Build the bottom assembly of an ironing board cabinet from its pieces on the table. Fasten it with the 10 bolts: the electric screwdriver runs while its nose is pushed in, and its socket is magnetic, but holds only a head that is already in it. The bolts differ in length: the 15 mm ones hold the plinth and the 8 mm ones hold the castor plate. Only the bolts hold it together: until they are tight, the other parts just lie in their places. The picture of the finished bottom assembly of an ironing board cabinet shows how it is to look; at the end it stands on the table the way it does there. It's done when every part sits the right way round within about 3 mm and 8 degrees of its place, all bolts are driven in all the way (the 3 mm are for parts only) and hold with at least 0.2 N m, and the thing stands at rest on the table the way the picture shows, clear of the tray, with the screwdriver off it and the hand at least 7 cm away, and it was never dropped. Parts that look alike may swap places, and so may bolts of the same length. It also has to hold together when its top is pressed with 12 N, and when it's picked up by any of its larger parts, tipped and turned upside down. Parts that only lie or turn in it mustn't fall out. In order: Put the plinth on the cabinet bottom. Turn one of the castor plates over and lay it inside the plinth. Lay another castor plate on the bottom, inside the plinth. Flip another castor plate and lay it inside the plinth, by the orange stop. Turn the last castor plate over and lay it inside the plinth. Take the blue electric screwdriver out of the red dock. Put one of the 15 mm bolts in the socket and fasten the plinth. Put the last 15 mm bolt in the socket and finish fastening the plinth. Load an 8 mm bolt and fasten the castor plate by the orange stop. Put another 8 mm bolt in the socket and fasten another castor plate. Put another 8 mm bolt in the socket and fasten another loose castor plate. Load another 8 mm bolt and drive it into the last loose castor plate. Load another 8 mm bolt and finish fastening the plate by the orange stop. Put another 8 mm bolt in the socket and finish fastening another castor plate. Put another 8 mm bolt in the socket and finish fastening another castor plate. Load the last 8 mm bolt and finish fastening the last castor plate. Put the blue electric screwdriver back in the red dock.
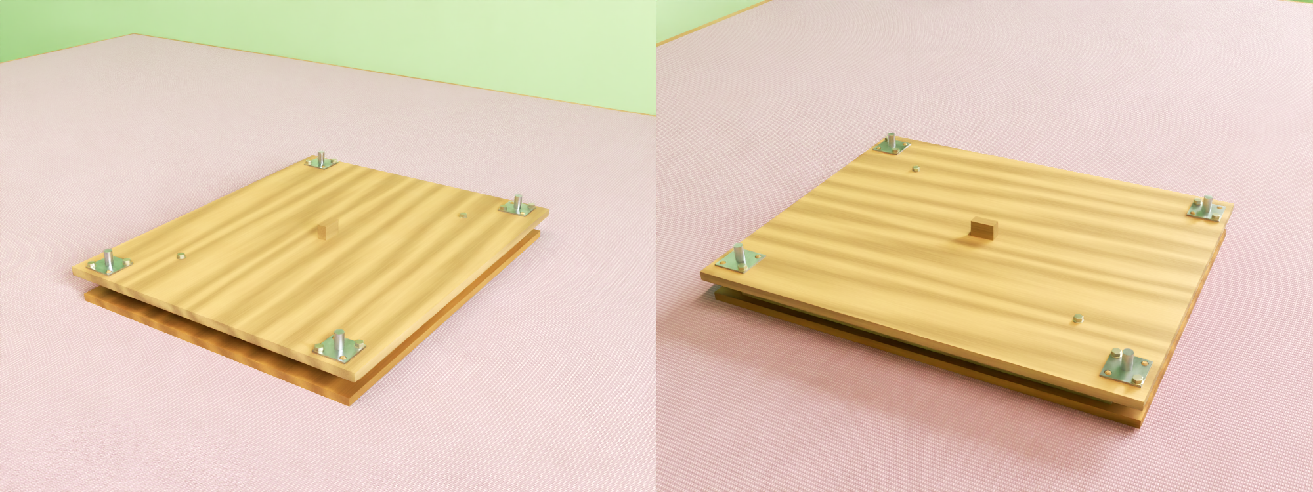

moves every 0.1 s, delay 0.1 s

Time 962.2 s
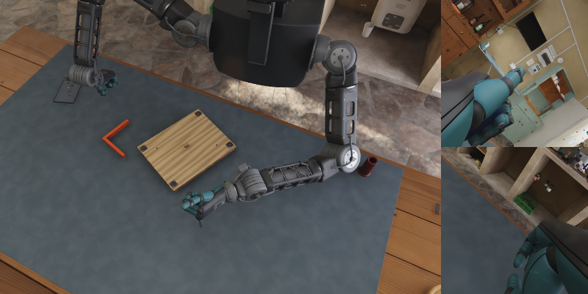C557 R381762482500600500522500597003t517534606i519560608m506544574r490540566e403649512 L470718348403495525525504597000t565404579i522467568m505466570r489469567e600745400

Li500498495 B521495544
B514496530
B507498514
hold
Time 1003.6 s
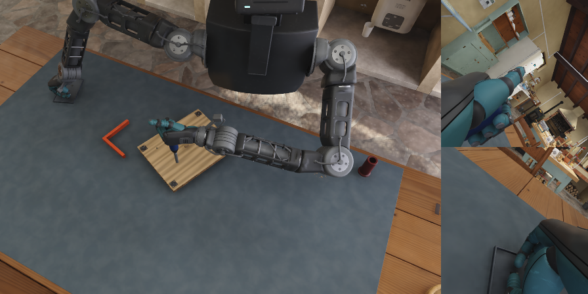C557 R318793507497600501408497539003t518534606i518561607m506543574r490540566e393670501 L449708413433495574574504567000t565404579i522467567m505466570r489469567e587734388

R499501500
hold
R500501499
hold
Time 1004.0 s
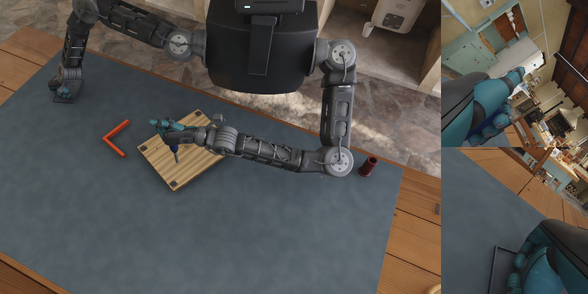C557 R318793507497600501408497539003t518534606i518561607m506543574r490540566e392671500 L449708413433495574574504567000t565404579i522467567m505466570r489469567e587734388

R500500500
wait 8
R500501499
hold
hold
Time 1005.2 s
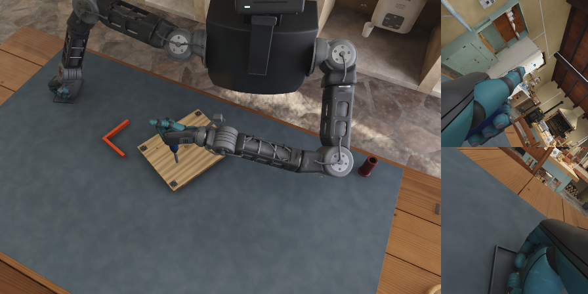C557 R318794507497600501408497539003t518534606i518561607m506543574r490540566e392671500 L449708413433495574574504567000t565404579i522467567m505466570r489469567e587734388

R500501500
hold
Rt499504500i500496500
R501501500
Ri501496501
Ri500496501
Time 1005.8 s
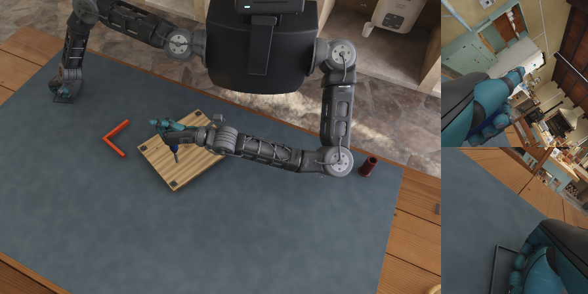C557 R318794507497600501408497539000t517538606i519557607m506543574r490540566e392671500 L449708413433495574574504567000t565404579i522467567m505466570r489469567e587734388

Ri500496500
Rt500498500i500495500
Rt501500499i501498499m500500499r500500499
Rt501502499i501498499m500500497r500500497
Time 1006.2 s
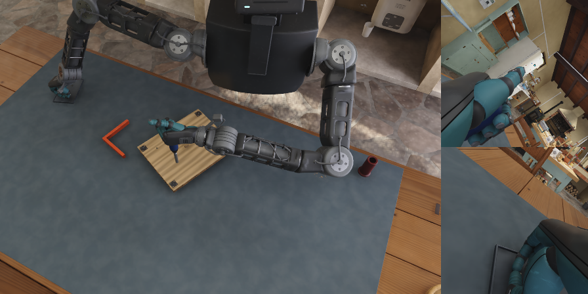C557 R318794507497600501408496539000t517537606i519552607m507543574r490540566e392671501 L449708413433495574574504567000t565404579i522467567m505466570r489469567e587734388

hold
Rm500500497r500500497
Rm500500497r500501497
Rm500500497
